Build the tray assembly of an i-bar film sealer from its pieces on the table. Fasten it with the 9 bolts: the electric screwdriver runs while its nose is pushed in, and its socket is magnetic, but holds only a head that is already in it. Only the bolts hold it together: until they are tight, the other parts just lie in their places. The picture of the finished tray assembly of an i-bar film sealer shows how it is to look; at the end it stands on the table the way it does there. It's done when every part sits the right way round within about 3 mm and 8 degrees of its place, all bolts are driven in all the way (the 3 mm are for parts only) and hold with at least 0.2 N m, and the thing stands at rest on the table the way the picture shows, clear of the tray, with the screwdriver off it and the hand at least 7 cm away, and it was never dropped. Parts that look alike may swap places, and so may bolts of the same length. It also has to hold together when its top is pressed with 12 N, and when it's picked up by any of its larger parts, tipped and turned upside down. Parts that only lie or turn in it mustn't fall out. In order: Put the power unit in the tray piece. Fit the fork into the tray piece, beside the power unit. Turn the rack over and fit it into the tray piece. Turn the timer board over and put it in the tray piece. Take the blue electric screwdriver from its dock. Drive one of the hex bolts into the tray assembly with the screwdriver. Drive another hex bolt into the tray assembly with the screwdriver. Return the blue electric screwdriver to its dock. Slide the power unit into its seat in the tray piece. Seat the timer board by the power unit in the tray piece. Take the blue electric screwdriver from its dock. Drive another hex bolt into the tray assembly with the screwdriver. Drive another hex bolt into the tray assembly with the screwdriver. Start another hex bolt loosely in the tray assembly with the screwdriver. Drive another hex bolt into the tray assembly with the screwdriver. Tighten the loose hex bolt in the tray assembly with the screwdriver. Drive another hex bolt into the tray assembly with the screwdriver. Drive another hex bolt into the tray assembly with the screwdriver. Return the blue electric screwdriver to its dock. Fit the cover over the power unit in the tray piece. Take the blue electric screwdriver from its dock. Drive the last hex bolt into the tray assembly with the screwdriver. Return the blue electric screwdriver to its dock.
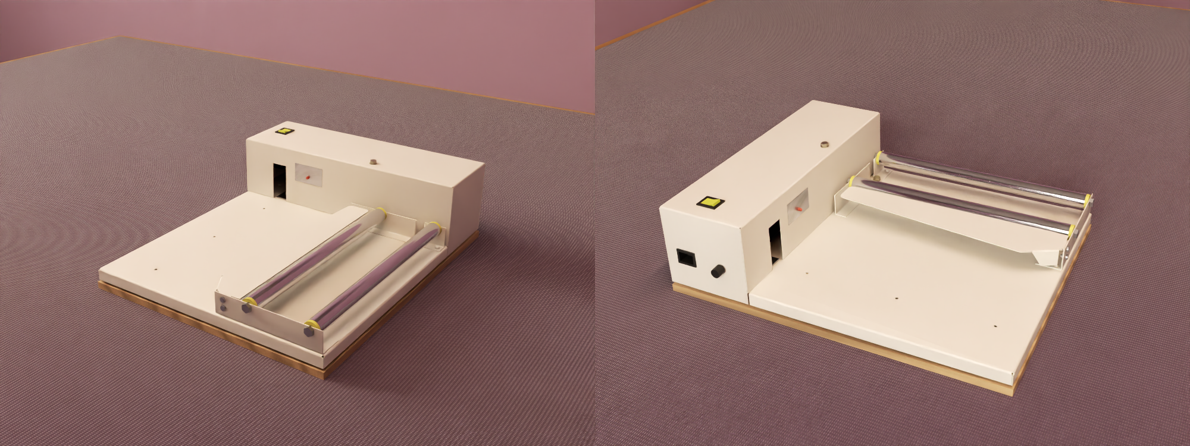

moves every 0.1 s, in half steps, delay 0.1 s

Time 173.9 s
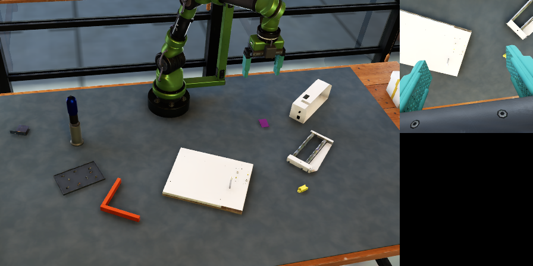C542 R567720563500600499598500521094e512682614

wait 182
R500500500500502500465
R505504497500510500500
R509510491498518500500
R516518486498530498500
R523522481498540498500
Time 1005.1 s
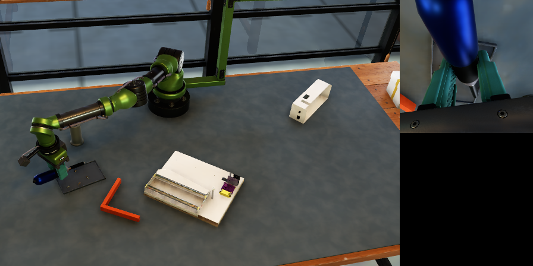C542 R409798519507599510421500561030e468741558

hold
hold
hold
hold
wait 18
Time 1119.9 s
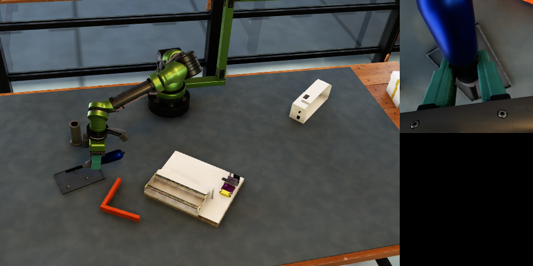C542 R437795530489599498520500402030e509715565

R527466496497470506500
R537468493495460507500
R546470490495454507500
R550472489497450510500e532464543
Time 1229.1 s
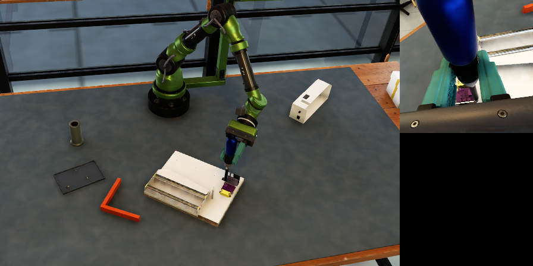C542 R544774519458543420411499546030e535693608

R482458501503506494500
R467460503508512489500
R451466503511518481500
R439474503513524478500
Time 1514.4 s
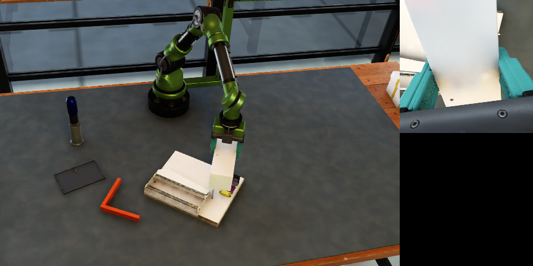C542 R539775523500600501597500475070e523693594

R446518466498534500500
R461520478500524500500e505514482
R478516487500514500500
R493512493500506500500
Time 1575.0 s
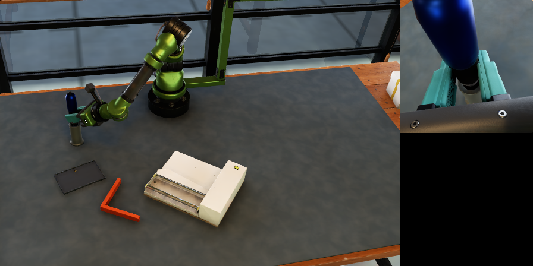C542 R410777571423549540546500589030e499695582

R498444498
R498442500
R500446498496502499500
R501454494488506498500
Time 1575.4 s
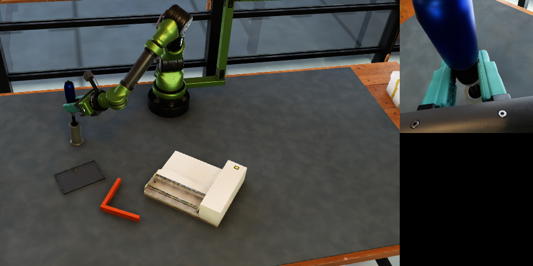C542 R410764571423550540547502588030e499689591

R501466492480510499500
R502482488472516498500
R502496484462520495500
R503504482457524492500
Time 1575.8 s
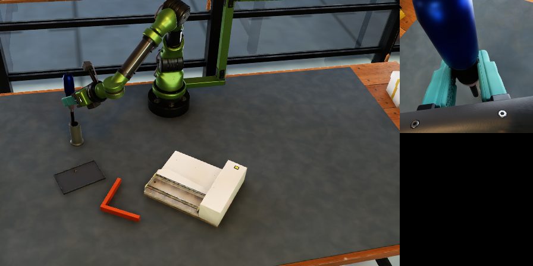C542 R411760568429560536557518580030e497686596

R503508480455526492500
R503510480457530490500
R503512480457532488500
R503512478459534488500
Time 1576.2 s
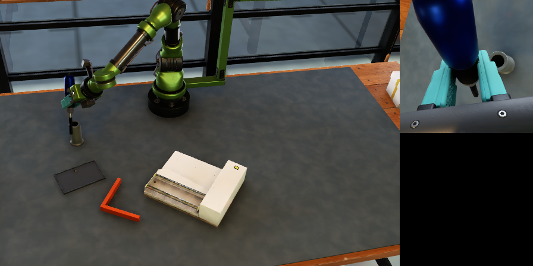C542 R411763564442577528575536556030e493685598

R503510478462536486500
R503510478462538484500
R503508478464538485500
R505508480466538485500
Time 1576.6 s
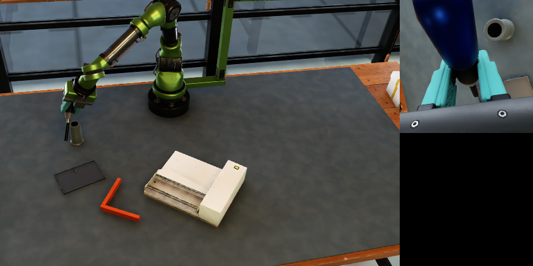C542 R412765559458589518590538520030e489685597

R505508480468540483500
R505506479471542480500
R505506477473542478500
R505506479475542478500
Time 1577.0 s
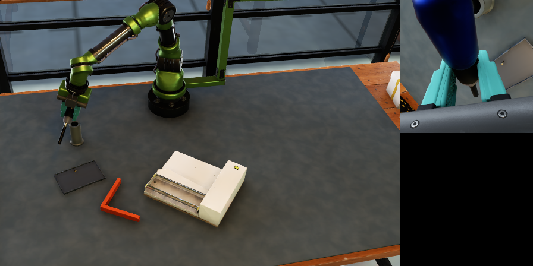C542 R413767554476597506595524482030e485687596

R505506480477544477500
R505504480479544475500
R503504478481544475500
R503504478482544473500
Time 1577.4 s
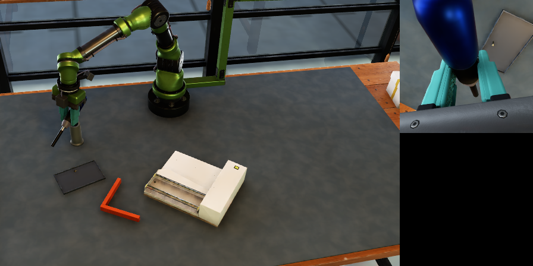C542 R414768550495600495586502449030e479689593

R503504478484544471500
R505502480488544470500
R505502480490544468500e473522478
R505504479491544466500
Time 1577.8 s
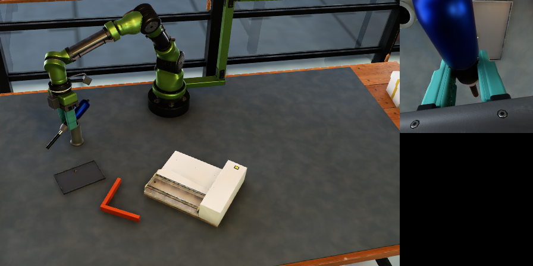C542 R415769545515598483561478424030e473693589

R503504478493542467500
R503502478497540465500
R505502479497540463500
R507502481499540462500
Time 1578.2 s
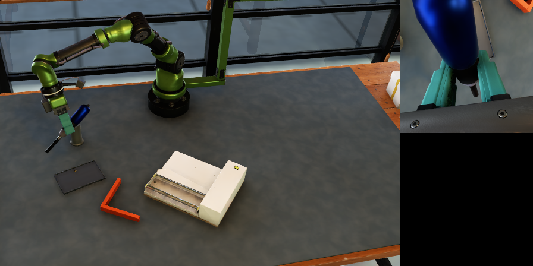C542 R416770540533590472526463411030e466699585

R505500480501540462500
R503500478504538460500
R503502480506536458500
R503500480506534456500
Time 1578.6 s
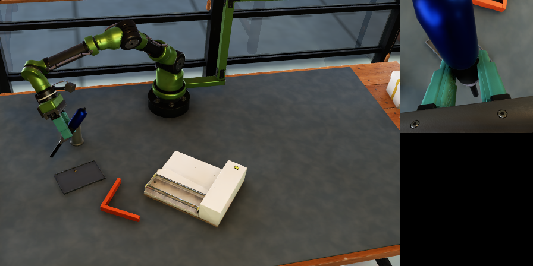C542 R417771536550578463487464408030e458705583

R503498478508532457500
R503500478510530457500
R503500480512528457500
R503504482512526459500
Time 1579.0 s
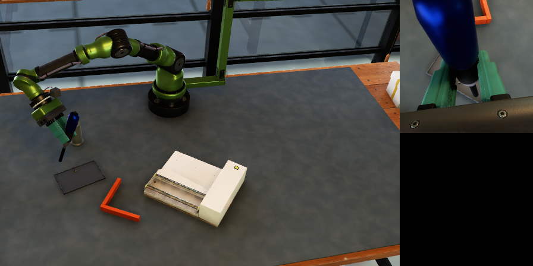C542 R418771531564563455456481412030e451713582

R502510484509522463500
R499518490508514471500
R499522494507508481500
R500520498503506490500
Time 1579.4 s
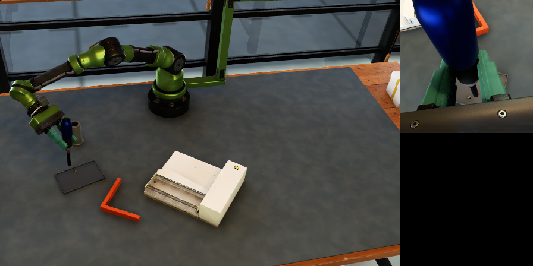C542 R418775528571551451444499417030e446720580

R500518500501504496500
hold
R500504500
hold
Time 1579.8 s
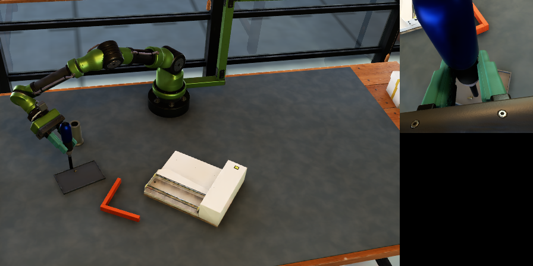C542 R418777528571550450442500418030e446721580

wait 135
R502504502500504498500
R505510507500512498500
R507516511500516498500
R507518509500518500500e522490487
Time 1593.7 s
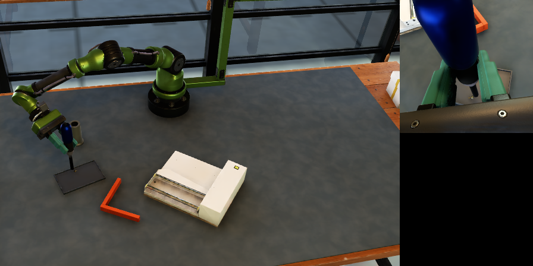C542 R419779529568549446438501422030e448719579

R505516507500512500500
R504514503500504500500
R502508500
R502504500
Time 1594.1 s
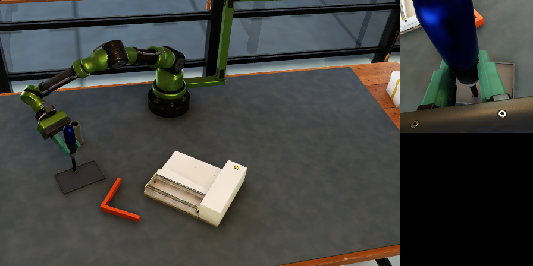C542 R420783530564549441432501427030e450719577

R502504502
hold
R505504505
R511504510
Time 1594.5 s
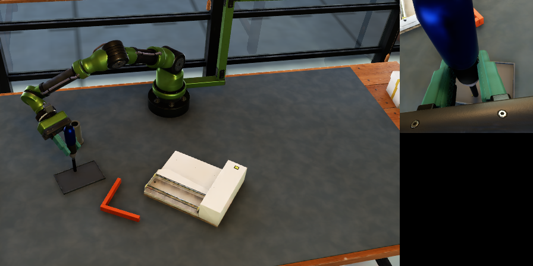C542 R420783531564549441432500427030e451718578

R516504514
R520504519
R523504521
R525504524
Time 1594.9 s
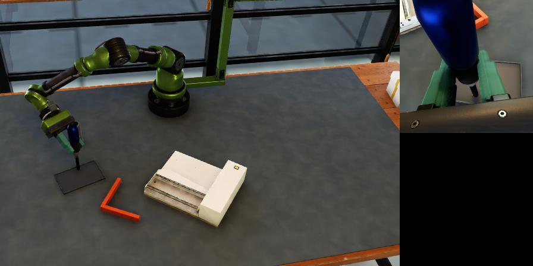C542 R423783534564549441432500427030e453715578

R523504523
R521504523
R521502521
R522504519
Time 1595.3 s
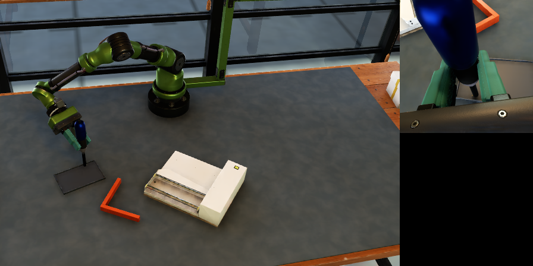C542 R428783538564549440432500427030e455711580

R516504514
R511504510
R505500505
R504494503
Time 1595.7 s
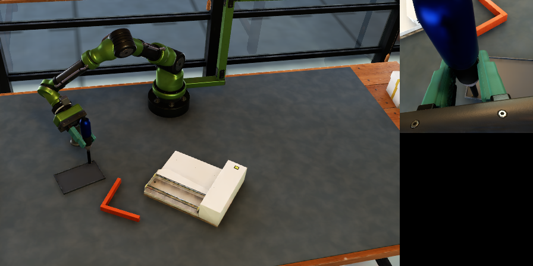C542 R431783541564549441432500427030e457709581

R504490501
R507488497
R509496495
R511504495
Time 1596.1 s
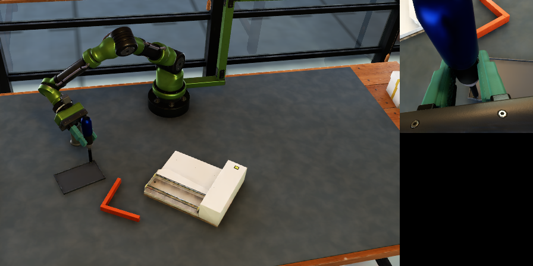C542 R432781541564549441432501427030e458708581

R508510497
R504514501
R499512504
R495504509
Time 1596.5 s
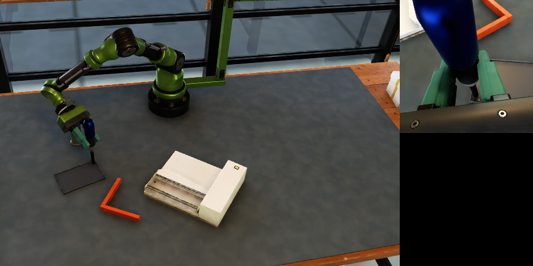C542 R434784540564549441432501426030e458709580

R495500509
R495500503500500500500
R499500496
R501498492
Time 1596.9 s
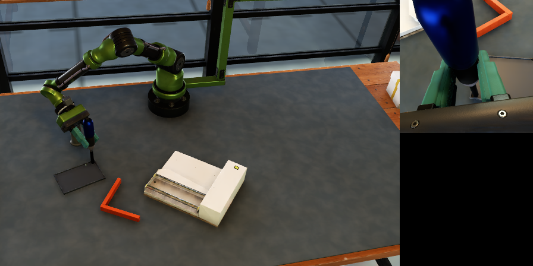C542 R433784541564549441432501427030e457709580

R503494492
R503486494502502502500
R505486491509506509500
R506490483518510517500
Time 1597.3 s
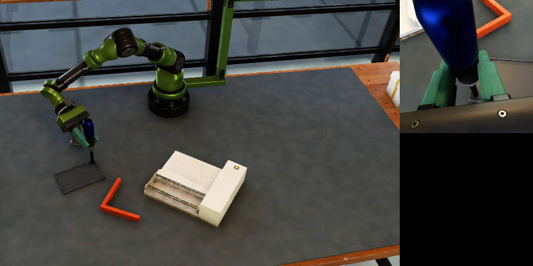C542 R433782540563551441431501427030e461707579

R508498473525514524500e581486469
R509506465530520529500
R508512461534522529500
R504516460537520527500
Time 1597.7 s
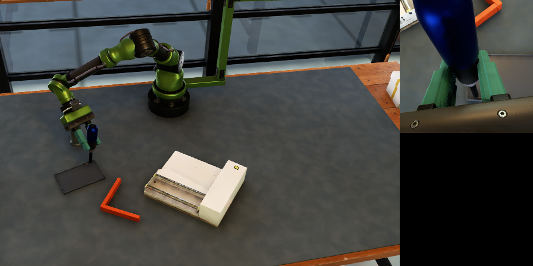C542 R435783533544573447423501437030e481705572

R497518461537522525500
R491518462535526523500
R485516466532532519500
R478516471526538514500
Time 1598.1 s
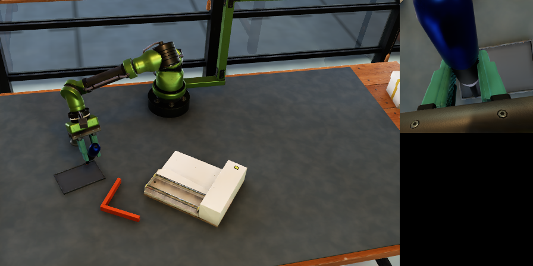C542 R434787525520591465412501452030e496714564

R471516476523544509500e521562467
R467516477521546505500
R465516479520546503500
R460514484520548503500
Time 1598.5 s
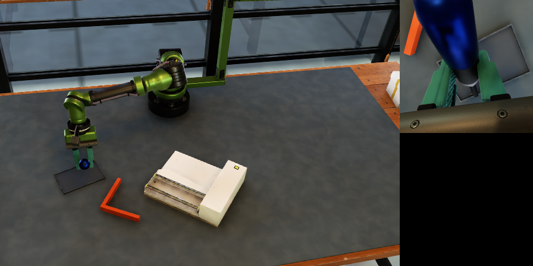C542 R428791519505598479401501484030e497727557

R457514490520548501500
R456516494520546499500
R456516496521546497500
R456516498519548495500
